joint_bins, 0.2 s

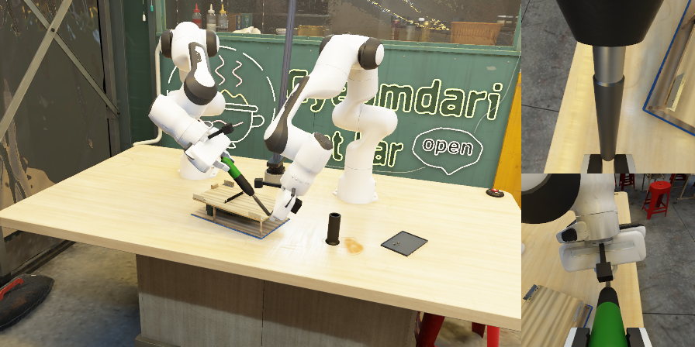R joints 17 23 7 104 63 56 -106, 632 12 282, -10 80 -59, 99 5 -10, 30. L joints 16 22 2 124 53 31 -108, 607 155 128, 8 -47 -88, -98 -17 0, 10. Camera 1814 462 717, -90 -27 -34, -29 96 3

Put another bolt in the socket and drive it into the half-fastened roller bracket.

128 128 128 128 128 128 128 0 128 128 128 128 128 128 128 55
